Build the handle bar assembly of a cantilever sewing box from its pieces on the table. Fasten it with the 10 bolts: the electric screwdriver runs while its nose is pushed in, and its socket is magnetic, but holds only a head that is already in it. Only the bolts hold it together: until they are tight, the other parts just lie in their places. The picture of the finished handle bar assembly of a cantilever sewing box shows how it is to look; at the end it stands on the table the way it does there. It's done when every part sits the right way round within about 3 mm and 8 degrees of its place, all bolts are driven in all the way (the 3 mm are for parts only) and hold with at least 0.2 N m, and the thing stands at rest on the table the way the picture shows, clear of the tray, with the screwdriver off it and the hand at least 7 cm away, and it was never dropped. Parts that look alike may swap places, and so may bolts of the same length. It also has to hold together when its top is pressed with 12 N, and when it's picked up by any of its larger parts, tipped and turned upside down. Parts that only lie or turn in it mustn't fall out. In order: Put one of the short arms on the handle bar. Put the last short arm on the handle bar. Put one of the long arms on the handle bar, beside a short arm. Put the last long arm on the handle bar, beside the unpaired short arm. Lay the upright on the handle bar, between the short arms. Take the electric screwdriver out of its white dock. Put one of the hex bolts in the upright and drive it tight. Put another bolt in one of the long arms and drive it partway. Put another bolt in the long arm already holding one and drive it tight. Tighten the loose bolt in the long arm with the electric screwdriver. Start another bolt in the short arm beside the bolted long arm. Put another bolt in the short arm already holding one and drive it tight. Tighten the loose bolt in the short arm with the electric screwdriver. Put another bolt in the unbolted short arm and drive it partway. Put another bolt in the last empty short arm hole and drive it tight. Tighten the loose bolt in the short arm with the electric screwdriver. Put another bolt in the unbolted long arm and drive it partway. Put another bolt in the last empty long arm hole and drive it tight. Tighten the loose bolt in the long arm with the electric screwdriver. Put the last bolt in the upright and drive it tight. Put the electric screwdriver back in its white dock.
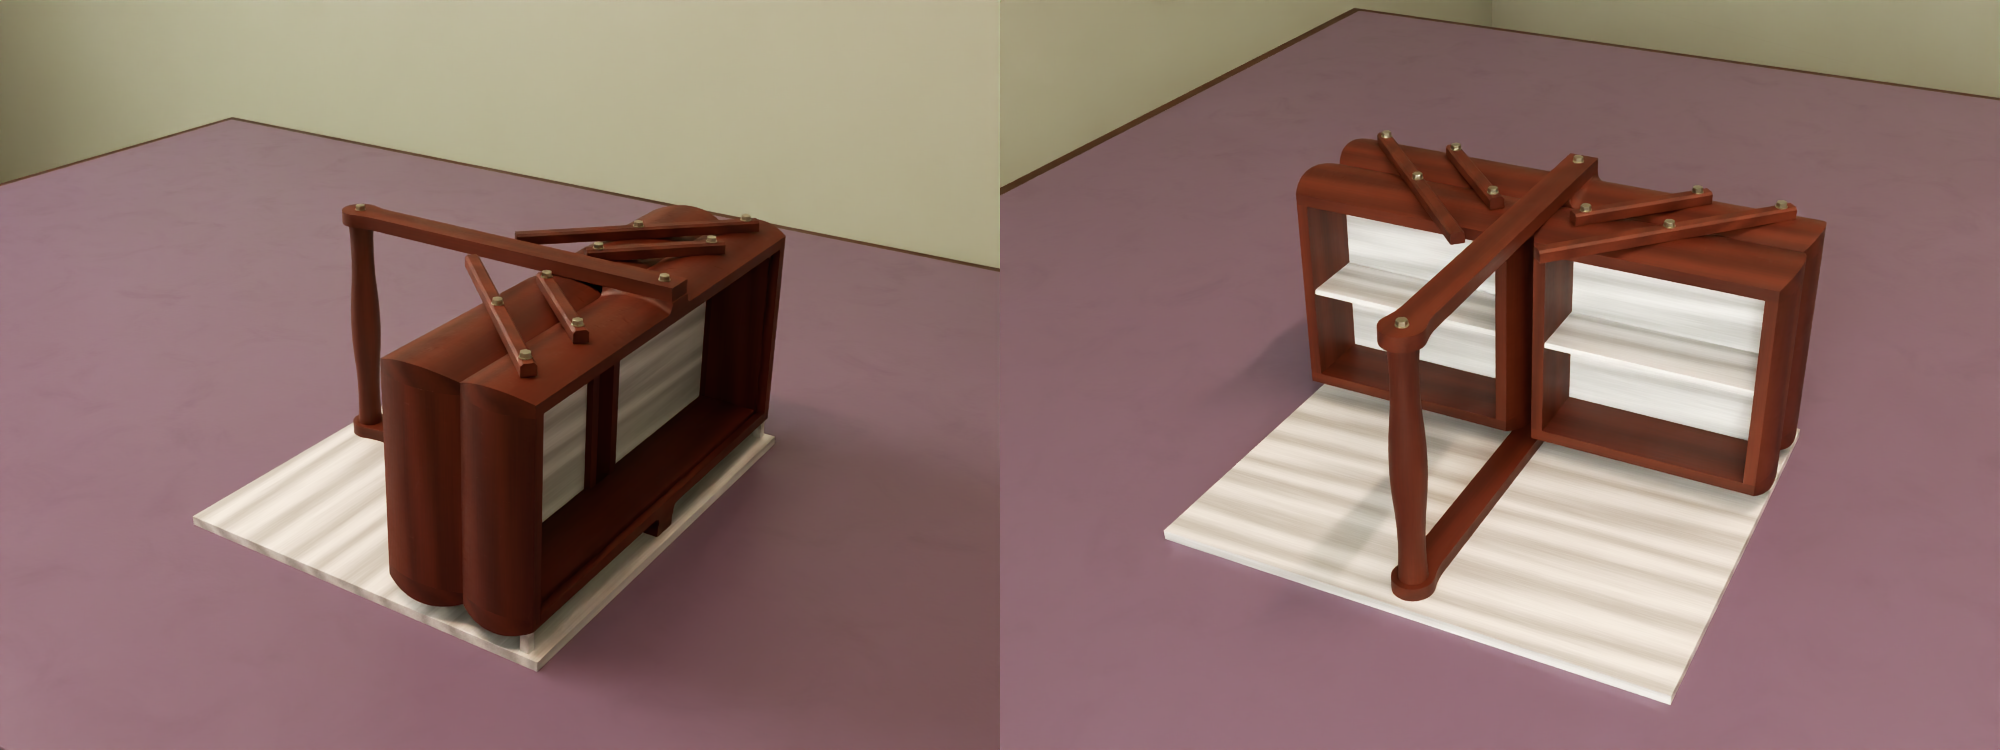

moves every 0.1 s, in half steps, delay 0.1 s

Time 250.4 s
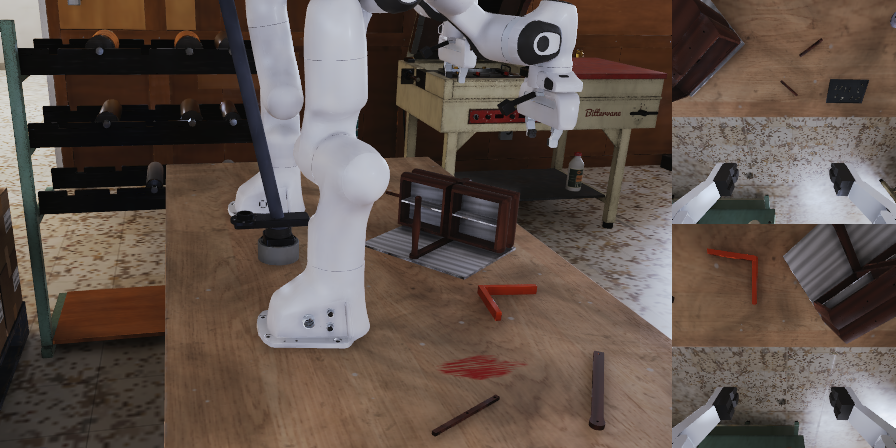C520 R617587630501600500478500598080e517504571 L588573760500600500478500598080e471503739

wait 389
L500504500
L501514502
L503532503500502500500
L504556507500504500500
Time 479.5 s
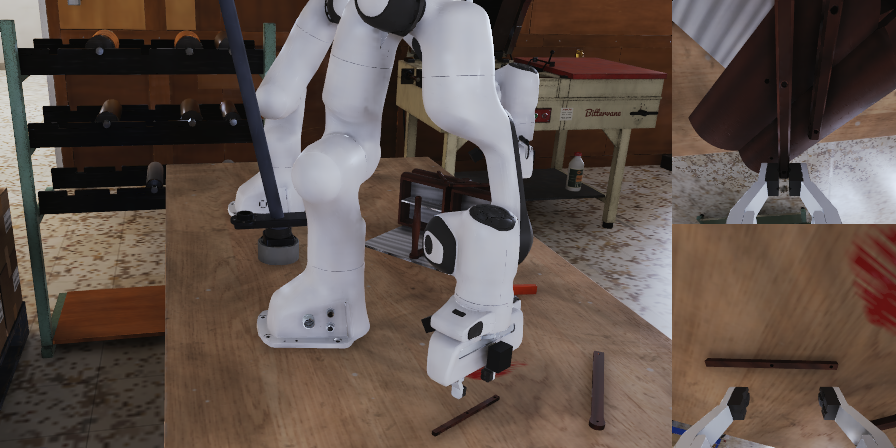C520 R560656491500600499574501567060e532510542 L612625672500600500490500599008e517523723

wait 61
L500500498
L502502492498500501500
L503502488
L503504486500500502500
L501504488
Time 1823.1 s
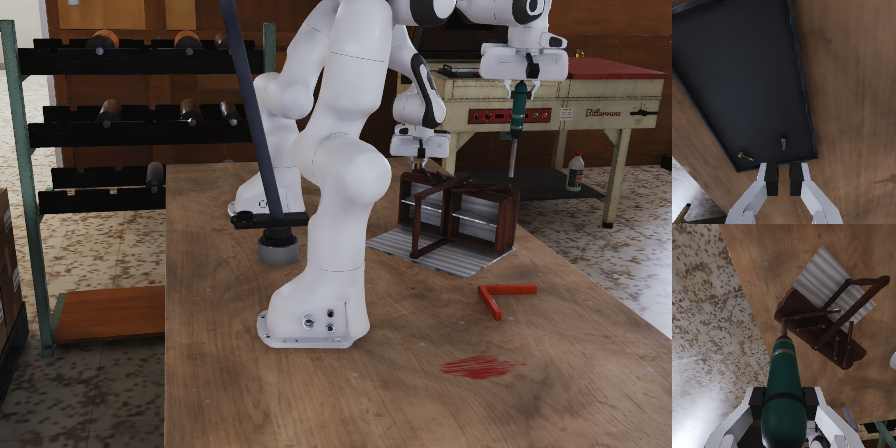C520 R613570670500600500400500504030e530509583 L576661834500600500400500505009e518532771

hold
hold
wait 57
L500502500
L500512500
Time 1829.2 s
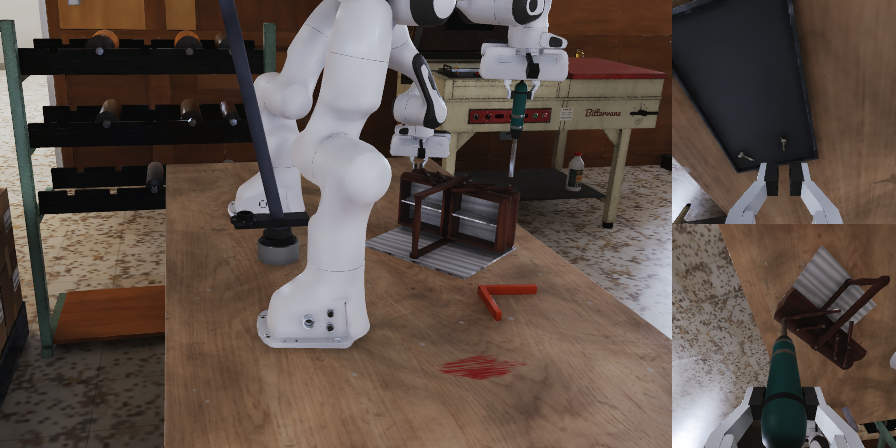C520 R613570670500600500400500504030e530509583 L576661834500600500400500505009e519532770

L500522500
L500522500
L500512500
L500506500
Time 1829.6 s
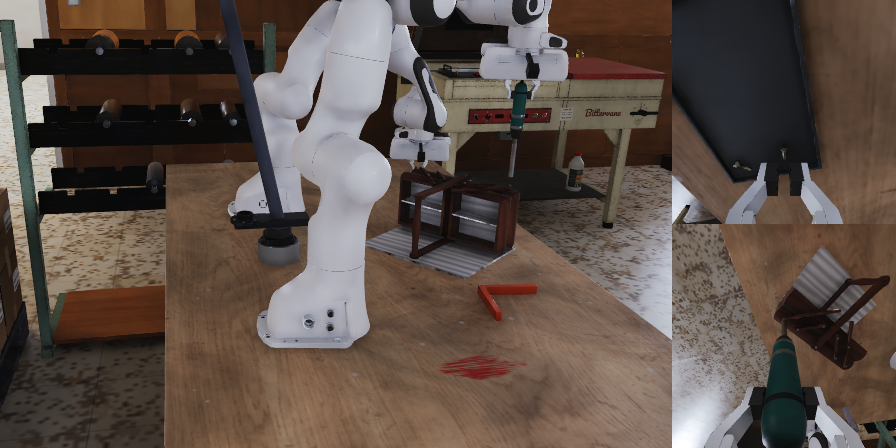C520 R613570670500600500400500504030e530509583 L576664834500600500400500505009e520534771

L500504500
L500506500
L500504500
L500504500
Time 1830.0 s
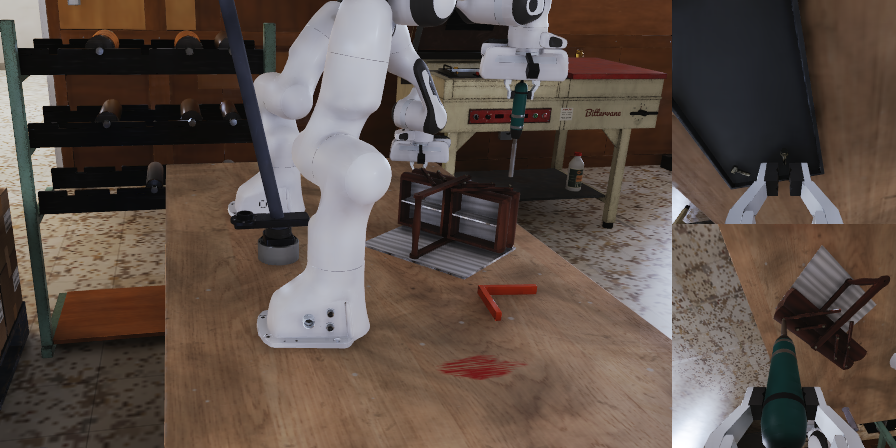C520 R613570670500600500400500504030e530509583 L576665834500600500400500505009e521535771

L500504500
L498506500
hold
L500502500
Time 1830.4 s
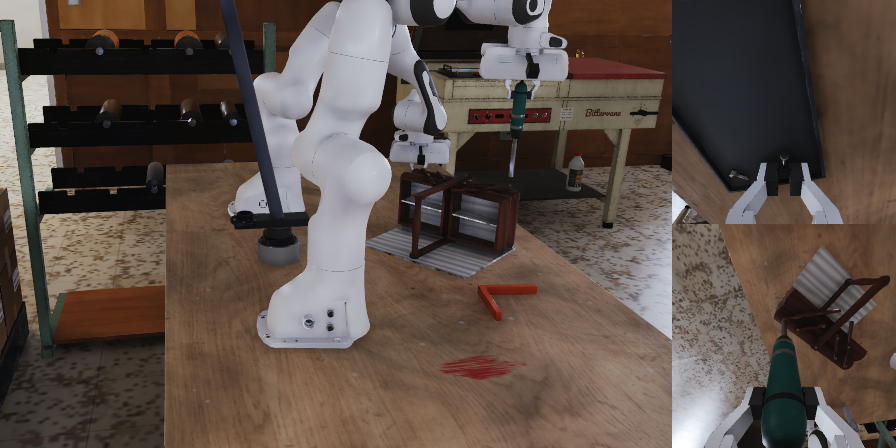C520 R613570670500600500400500504030e530509583 L576666834500600500400500505009e521535772

hold
L500502500
hold
hold
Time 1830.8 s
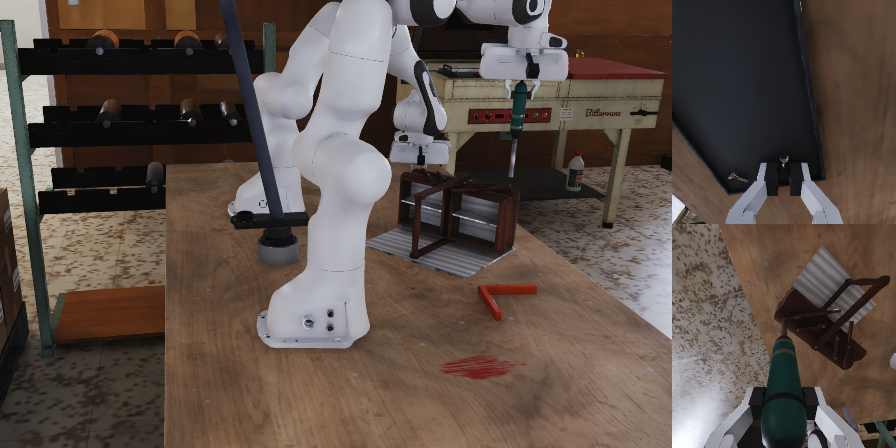C520 R613570670500600500400500504030e530509583 L576666834500600500400500505009e521535772

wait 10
L500500500500500500503
L500500500500500500503
L500500500500500500495
hold
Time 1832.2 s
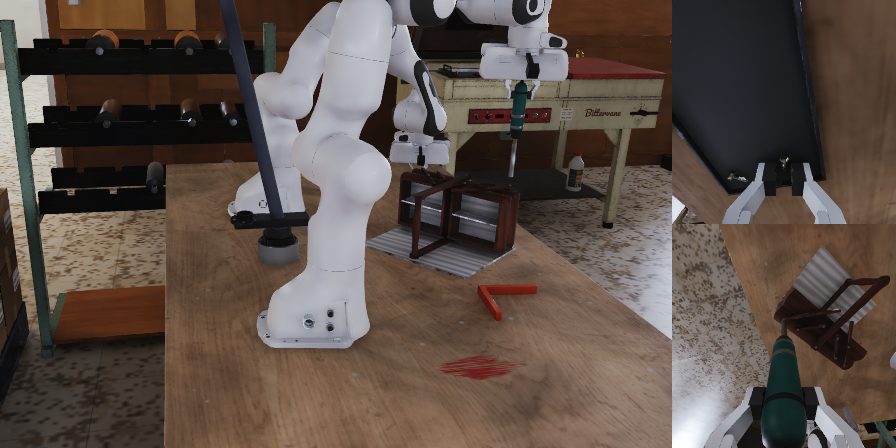C520 R613570670500600500400500504030e530509583 L576667834500600500400500505012e521535772

hold
hold
L500500498
L499500496
L500500494
